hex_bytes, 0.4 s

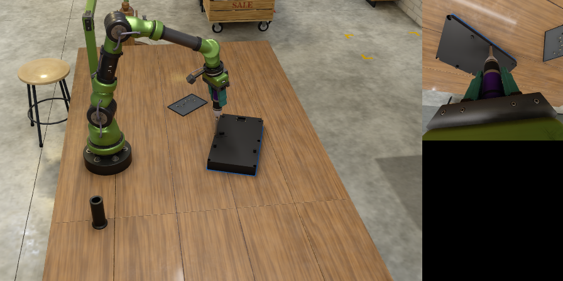R 54 944 1470, 16 98 12, -59 0 81, 39. Camera 1902, 2 61 79, 100 -3 0

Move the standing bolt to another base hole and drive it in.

7FD8057FF7B0802676FF2
